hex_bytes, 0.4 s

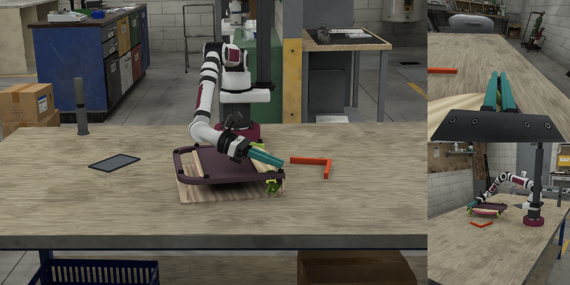R 162 540 1538, 89 30 -34, -36 0 -93, 6. Camera 635, -1 29 96, 100 3 0

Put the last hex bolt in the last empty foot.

7DF80D802800800800FFC
